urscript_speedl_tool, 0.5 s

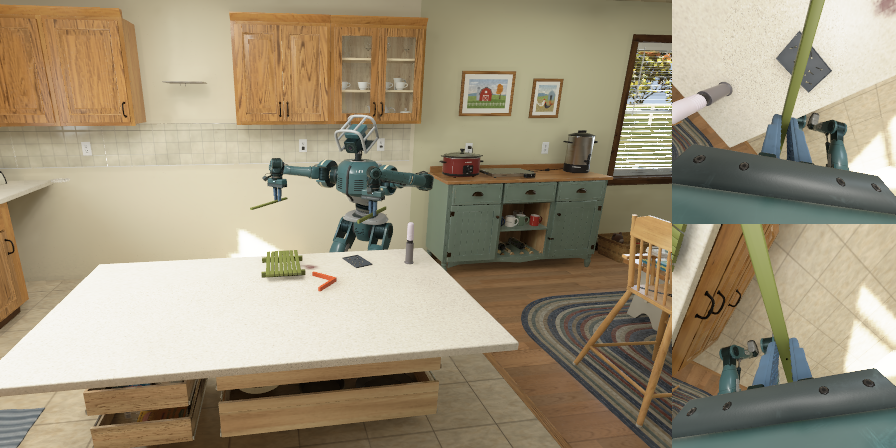R -341 559 2392, 0 100 0, -85 0 52, 17. L 190 557 2067, 0 100 0, -85 0 52, 10. Base. Camera 1568, 0 29 96, 100 0 0

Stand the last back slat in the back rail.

speedl(in_tool([0.000, 0.000, 0.000, 0.00, 0.00, 0.00]), a=5) # right
rq_move(255) # right
speedl(in_tool([0.000, 0.000, 0.000, 0.00, 0.00, 0.00]), a=5) # left
rq_move(255) # left
set_base([0.017, -0.017, 0.030])
